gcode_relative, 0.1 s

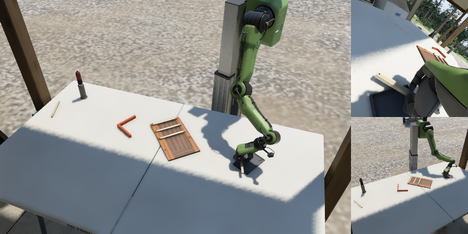R 286 -509 18, -11 -5 -99, -82 -55 11, 0, tips 18 37 106, 20 52 108, 7 44 65, -10 42 57. Base. Camera 714 -1488 1197, -51 57 -65, 75 66 -1

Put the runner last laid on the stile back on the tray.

G91 G1 X-0.3 Y-0.2 Z-2.1
